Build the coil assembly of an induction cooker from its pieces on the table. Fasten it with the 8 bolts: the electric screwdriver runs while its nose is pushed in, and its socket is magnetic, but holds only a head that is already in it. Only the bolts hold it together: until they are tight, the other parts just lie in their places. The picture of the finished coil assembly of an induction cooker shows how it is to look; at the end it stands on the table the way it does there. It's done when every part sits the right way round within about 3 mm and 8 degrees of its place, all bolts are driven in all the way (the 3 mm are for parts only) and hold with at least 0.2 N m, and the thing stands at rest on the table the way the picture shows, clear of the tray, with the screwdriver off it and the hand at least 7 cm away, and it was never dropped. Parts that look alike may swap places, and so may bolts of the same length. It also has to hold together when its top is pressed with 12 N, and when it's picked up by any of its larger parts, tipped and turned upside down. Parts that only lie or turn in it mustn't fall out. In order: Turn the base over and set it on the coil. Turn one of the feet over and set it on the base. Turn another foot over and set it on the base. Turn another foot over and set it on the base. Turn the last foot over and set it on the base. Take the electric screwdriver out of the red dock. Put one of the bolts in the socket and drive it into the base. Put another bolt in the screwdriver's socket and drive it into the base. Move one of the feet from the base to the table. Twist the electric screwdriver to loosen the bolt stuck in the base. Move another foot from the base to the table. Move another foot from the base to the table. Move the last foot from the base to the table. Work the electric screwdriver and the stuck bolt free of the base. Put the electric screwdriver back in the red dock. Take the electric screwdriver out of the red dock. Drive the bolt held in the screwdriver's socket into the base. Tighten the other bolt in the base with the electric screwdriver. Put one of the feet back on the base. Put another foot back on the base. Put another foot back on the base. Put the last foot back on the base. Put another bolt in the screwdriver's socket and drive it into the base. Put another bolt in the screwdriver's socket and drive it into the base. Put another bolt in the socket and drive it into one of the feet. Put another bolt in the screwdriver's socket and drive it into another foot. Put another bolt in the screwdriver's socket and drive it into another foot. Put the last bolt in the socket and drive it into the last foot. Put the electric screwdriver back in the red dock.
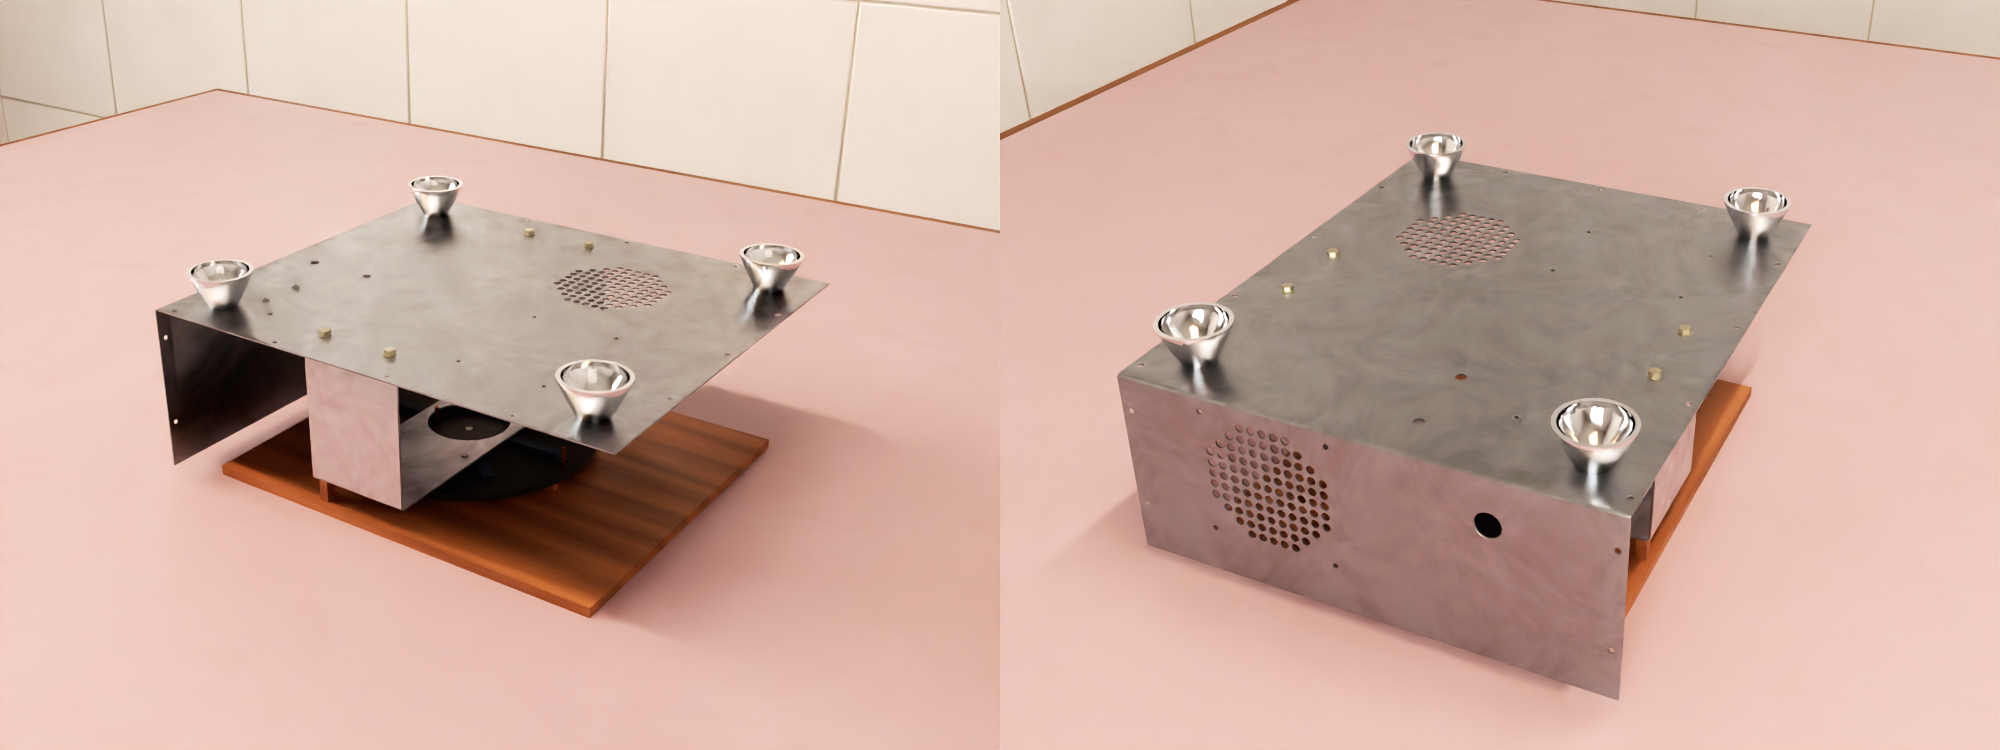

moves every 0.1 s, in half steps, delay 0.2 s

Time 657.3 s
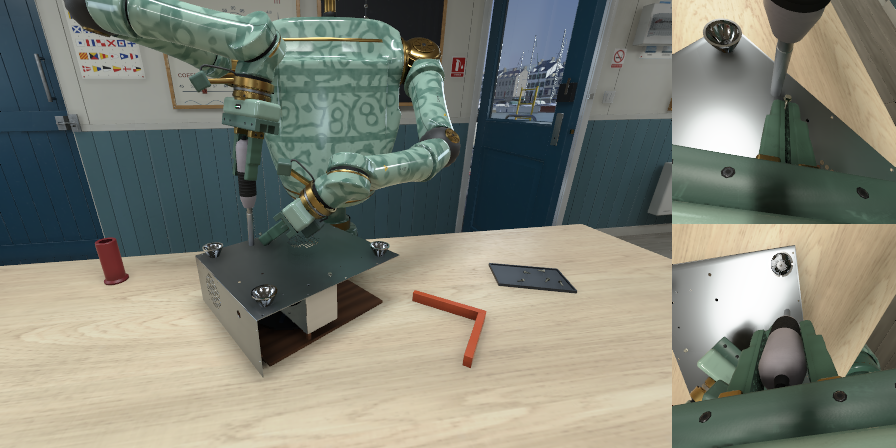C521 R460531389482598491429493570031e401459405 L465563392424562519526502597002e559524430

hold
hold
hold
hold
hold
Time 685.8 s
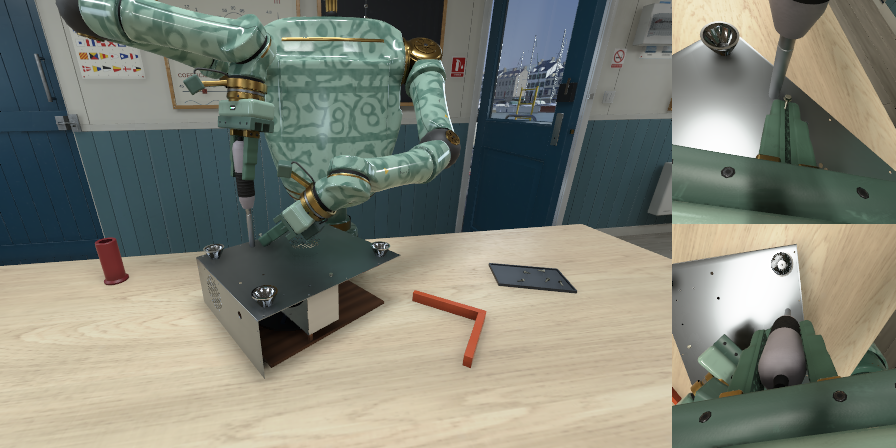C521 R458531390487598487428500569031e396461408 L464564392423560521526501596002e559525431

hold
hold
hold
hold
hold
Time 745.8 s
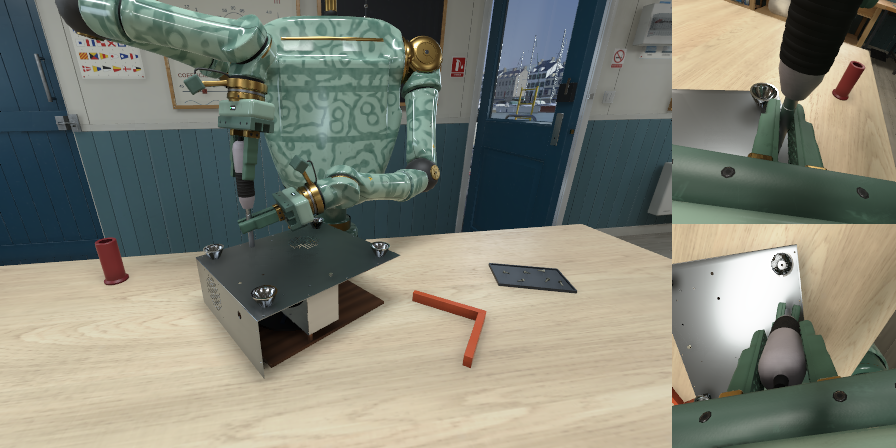C521 R458531390487598487428500569031e396460408 L455555389411526462460500592010e557545458

L500500500500496500500
L500500500500494500500
L500500500500492500500
L500500500498492501500
L500500500498494501500
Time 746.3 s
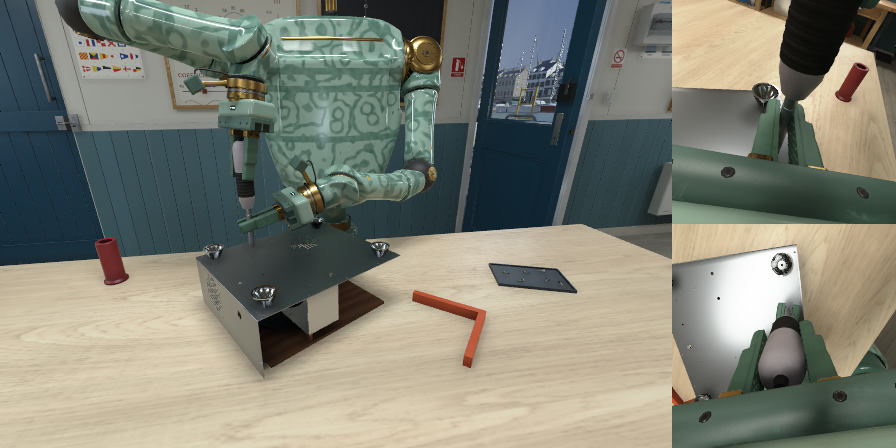C521 R458531390487598487428500569031e396460408 L455555389414526457455500589010e555546462

L500500500500494500500
L500500500500494500500
L500500500500494500500
L500500500500492500500
L500500500500492500500
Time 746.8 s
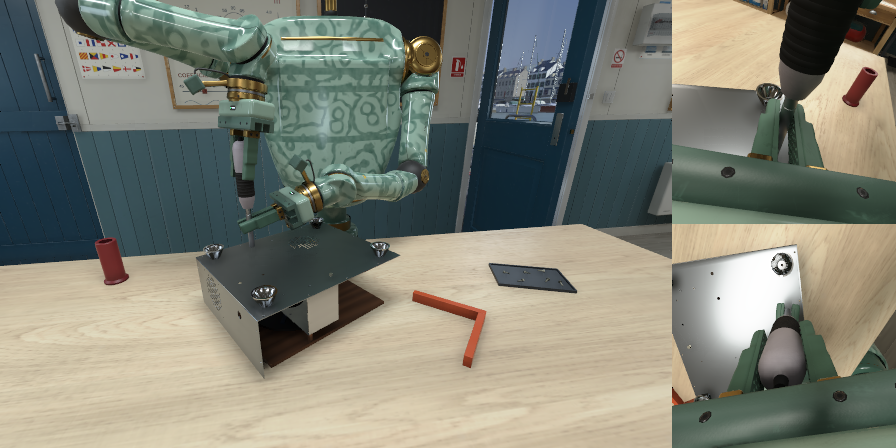C521 R458531390487598487428500569031e396460408 L455555388416526452451500587010e552548466

L500500500500494500500
hold
hold
hold
hold
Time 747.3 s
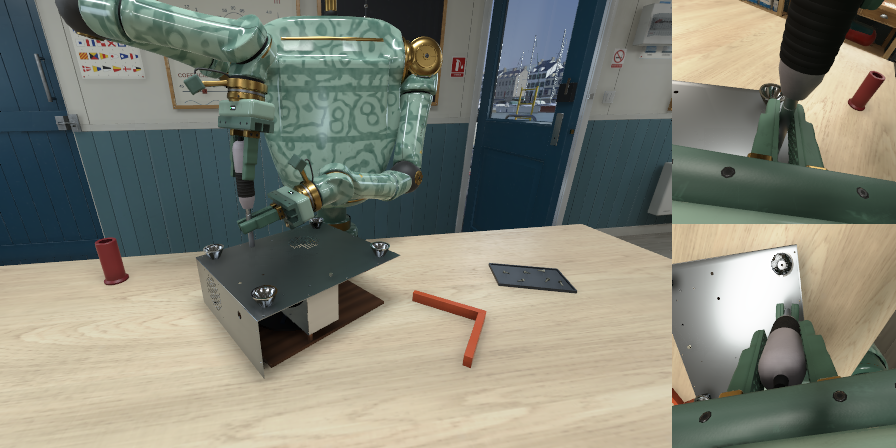C521 R458531390487598487428500569031e396460408 L455555388418526449447500585010e549549469

Le488500512
hold
hold
hold
hold
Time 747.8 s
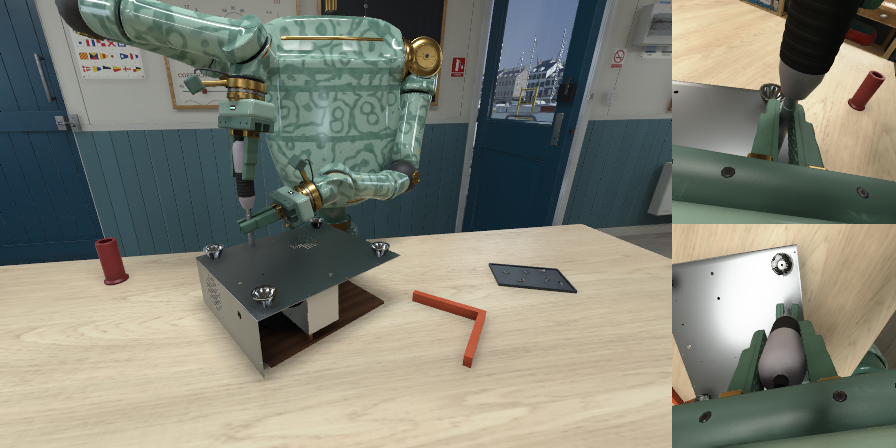C521 R458531390487598487428500569031e396460408 L455555388418526449447500585010e547549471

hold
hold
hold
hold
hold
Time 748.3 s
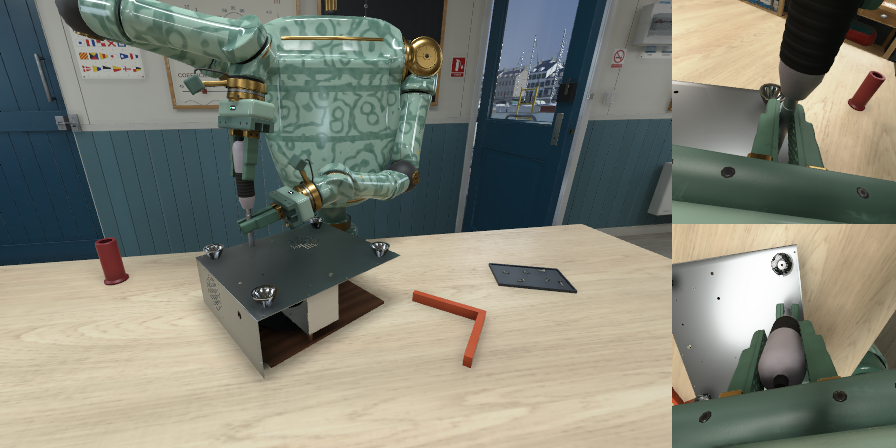C521 R458531390487598487428500569031e396460408 L455555388418526449447500585010e547549471

hold
hold
hold
hold
hold
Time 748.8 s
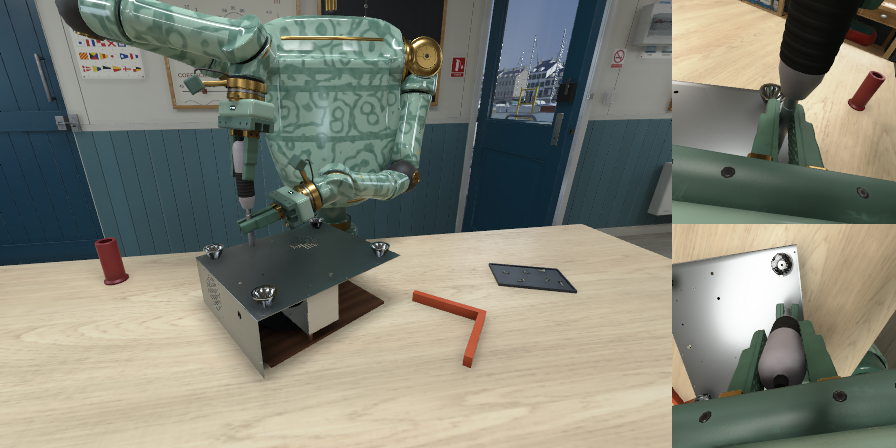C521 R458531390487598487428500569031e396460408 L455555388418526449447500585010e547549471

hold
hold
hold
hold
hold
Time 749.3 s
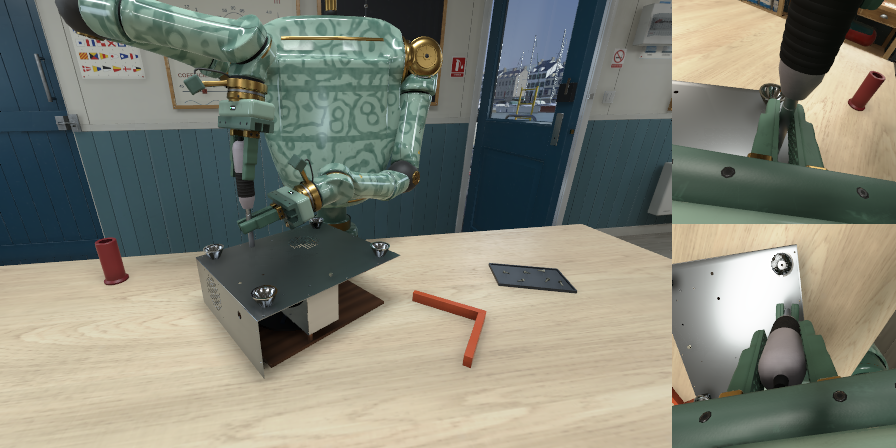C521 R458531390487598487428500569031e396460408 L455555388418526449447500585010e547549471

hold
hold
hold
hold
hold
